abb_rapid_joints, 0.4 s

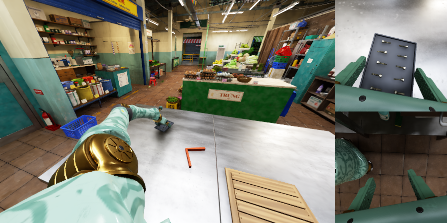R joints 25 50 -8 121 116 -135 24, 421 -324 133, 10 18 -98, 87 -50 0, 64. L joints 49 79 -72 50 120 -25 -8, 454 774 51, 56 30 -77, 47 -88 -1, 96. Torso joints 287. Base. Head 63 29. Camera 129 82 589, 40 78 -48, 89 -46 0
T_ROB_R: MoveAbsJ [25.0,50.0,-7.7,120.5,116.4,-135.4,24.3], vmax, fine, tool0;
T_ROB_R: g_MoveTo 64.3;
T_ROB_L: MoveAbsJ [49.4,79.1,-71.6,50.2,120.5,-25.0,-7.8], vmax, fine, tool0;
T_ROB_L: g_MoveTo 95.8;
Set_torso [287.1];
Set_base [0.0,0.0,0.0];
Set_head [62.9,28.7];

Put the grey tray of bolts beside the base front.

T_ROB_R: MoveAbsJ [24.7,50.0,-7.4,120.6,116.3,-135.4,24.1], vmax, fine, tool0;
T_ROB_L: MoveAbsJ [50.1,87.7,-76.4,71.6,96.8,-18.5,16.0], vmax, fine, tool0;
T_ROB_L: g_MoveTo 85.7;
Set_head [62.8,28.8];
